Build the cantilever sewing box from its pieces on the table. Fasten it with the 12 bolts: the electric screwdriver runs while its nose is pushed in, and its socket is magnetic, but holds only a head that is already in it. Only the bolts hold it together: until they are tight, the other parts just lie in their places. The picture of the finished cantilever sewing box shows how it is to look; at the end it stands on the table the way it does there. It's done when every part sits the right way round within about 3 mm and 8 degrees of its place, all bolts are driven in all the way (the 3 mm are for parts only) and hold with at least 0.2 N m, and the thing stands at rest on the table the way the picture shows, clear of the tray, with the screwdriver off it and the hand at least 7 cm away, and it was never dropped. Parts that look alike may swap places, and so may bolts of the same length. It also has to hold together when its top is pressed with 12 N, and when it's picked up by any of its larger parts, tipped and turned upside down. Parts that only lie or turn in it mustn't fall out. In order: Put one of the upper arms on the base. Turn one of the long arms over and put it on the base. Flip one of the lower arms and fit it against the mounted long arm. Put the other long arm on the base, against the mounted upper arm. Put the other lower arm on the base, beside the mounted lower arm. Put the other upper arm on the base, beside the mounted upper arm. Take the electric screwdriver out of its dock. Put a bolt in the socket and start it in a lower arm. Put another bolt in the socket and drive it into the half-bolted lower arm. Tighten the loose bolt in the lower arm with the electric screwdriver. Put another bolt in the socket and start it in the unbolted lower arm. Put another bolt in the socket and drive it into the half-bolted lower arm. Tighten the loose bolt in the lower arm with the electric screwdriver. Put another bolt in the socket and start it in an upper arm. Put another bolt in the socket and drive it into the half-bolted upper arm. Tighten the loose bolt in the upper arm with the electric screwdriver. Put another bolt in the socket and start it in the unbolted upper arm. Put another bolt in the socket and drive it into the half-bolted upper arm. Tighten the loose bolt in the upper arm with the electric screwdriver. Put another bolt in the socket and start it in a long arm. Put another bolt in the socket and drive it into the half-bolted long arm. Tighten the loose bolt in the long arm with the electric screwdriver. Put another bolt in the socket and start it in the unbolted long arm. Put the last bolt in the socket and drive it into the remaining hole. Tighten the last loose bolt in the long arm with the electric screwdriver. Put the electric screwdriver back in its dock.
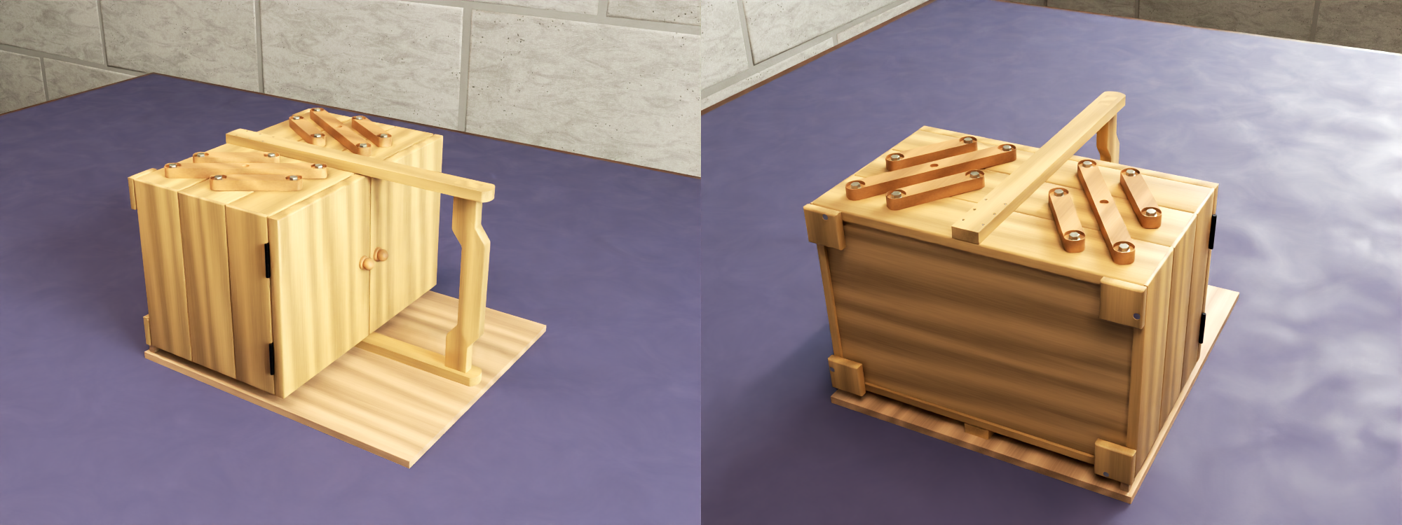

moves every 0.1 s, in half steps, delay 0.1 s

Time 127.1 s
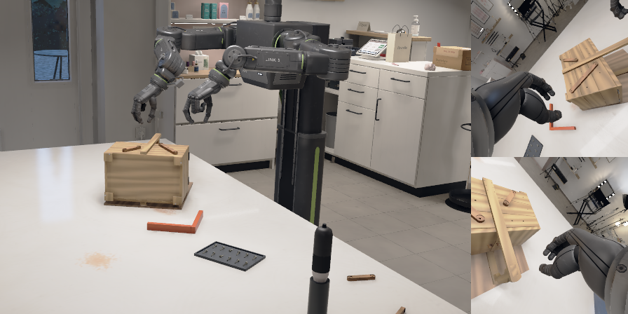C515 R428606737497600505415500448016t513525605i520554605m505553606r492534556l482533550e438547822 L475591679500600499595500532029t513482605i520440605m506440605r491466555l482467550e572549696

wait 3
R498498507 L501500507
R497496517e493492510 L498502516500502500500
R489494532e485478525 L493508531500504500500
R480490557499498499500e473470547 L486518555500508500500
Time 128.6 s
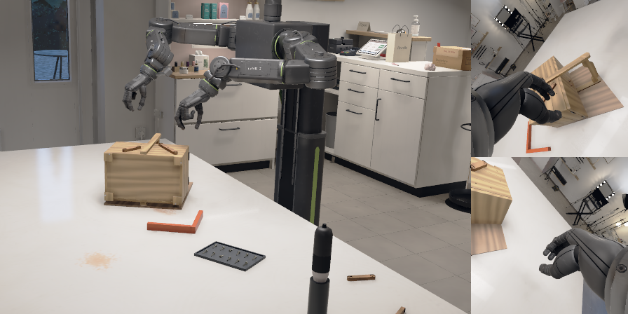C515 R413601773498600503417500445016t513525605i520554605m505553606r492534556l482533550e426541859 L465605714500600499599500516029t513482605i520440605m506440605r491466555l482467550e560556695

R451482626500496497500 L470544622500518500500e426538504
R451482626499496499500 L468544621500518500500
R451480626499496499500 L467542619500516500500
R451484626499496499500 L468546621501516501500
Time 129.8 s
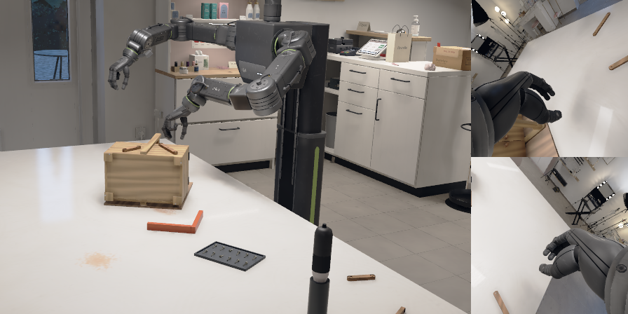C515 R389593833500600500421500439016t513525605i520554605m505553606r492534556l482533550e444542913 L449627773501600499599499487029t513482605i520440605m506440605r491466555l482467550e520580711

R466486592 L473542620500516503500
R475490570500498500500 L473542617500516503500
R485492545 L471542612501516501500
R492496524 L473538603500516500500
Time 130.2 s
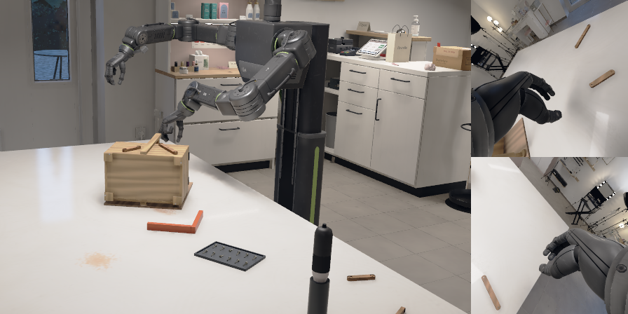C515 R383591846500600499422500437016t513525605i520554605m505553606r492534556l482533550e450543918 L444635792500600499598500478029t513482605i520440605m506440605r491466555l482467550e509586723

L478532587500514500500
L485524566e466512551
L492516544501506501500
L495506524
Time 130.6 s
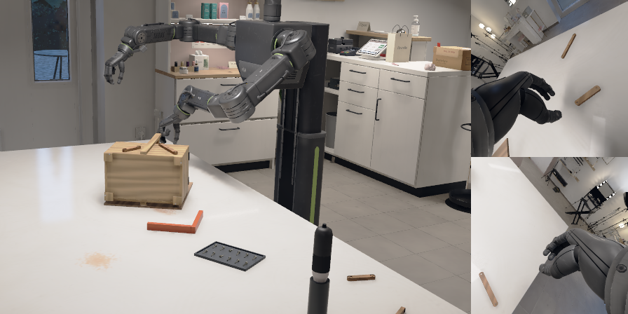C515 R383591848500600499422500437016t513525605i520554605m505553606r492534556l482533550e450543919 L441639805501600499596499472029t513482605i520440605m506440605r491466555l482467550e502589733

hold
hold
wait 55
L503500500
L505506509
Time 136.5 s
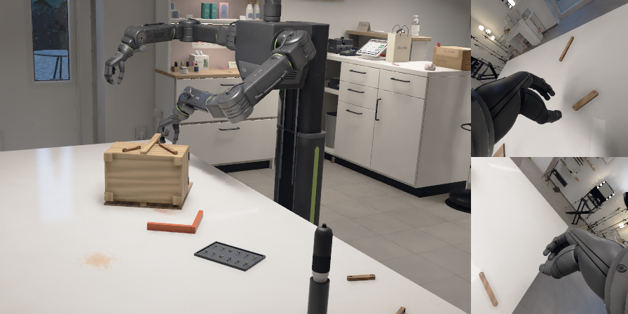C515 R383591848500600500422500437016t513525605i520554605m505553606r492534556l482533550e450543919 L440640806500600500596500472029t513482605i520440605m506440605r491466555l482467550e502589734

L509514519
L516528537
L521540552
L524550563
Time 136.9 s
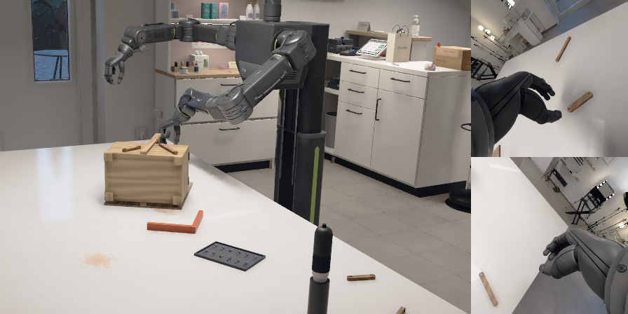C515 R383591848500600500422500437016t513525605i520554605m505553606r492534556l482533550e450543919 L442644811500600500596500472029t513482605i520440605m506440605r491466555l482467550e502592738

L522554561499498501500
L520552550
L516544534
L509532519
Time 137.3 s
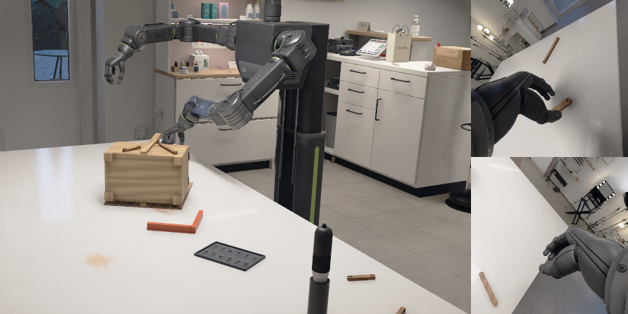C515 R383591848500600500422500437016t513525605i520554605m505553606r492534556l482533550e450543919 L445652820500600499596500472029t513482605i520440605m506440605r491466555l482467550e503598746

L507520507501500501500
L504510502
L503504500
hold
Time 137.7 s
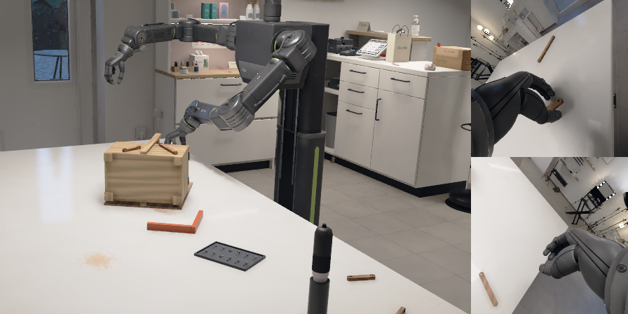C515 R383591848500600500422500437016t513525605i520554605m505553606r492534556l482533550e450543919 L445655821500600500596500472029t513482605i520440605m506440605r491466555l482467550e503599748

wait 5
L501500499
hold
L503502500
L503502500
L503504500
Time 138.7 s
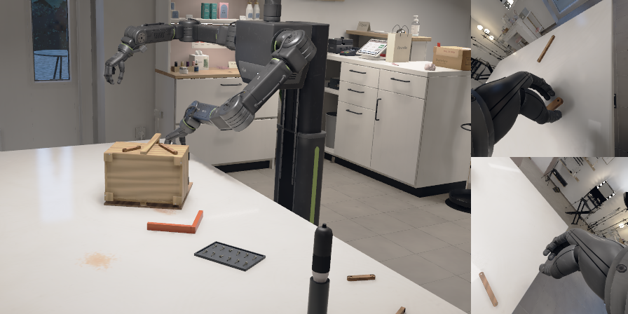C515 R383591848500600500422500437016t513525605i520554605m505553606r492534556l482533550e450543919 L445656821500600500596500472029t513482605i520440605m506440605r491466555l482467550e504599748

hold
L503502500
L503502500
hold
L501504499t500499499
hold
L501498499
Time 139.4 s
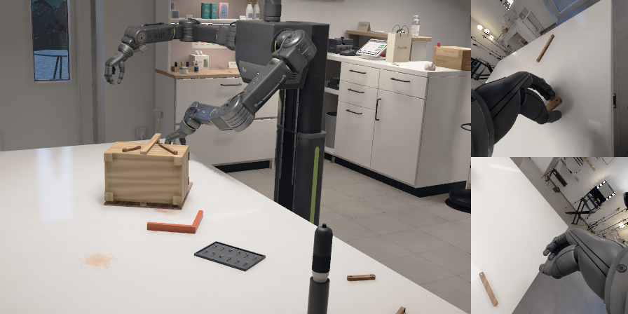C515 R383591848500600500422500437016t513525605i520554605m505553606r492534556l482533550e450543919 L445656821500600500596500472029t513482604i520440605m506440605r491466555l482467550e504600748

Lt499499500
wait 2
L503498500
hold
Lt501498500i500503500m500503500
